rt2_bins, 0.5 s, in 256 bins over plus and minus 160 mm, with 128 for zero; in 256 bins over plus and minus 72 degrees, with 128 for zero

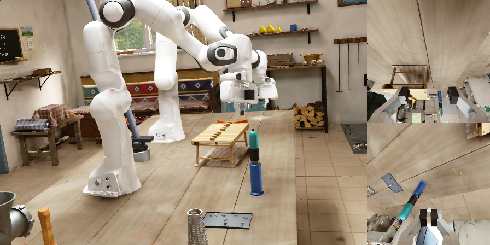R 520 -256 260, -3 -25 -97, 45 86 -24, 6. L 531 337 164, -5 -42 -91, 99 -11 0, 60. Camera 720 -1784 579, -26 94 -22, 97 24 -9

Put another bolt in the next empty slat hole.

0 127 217 126 140 147 137 255 128 128 128 128 128 128 63
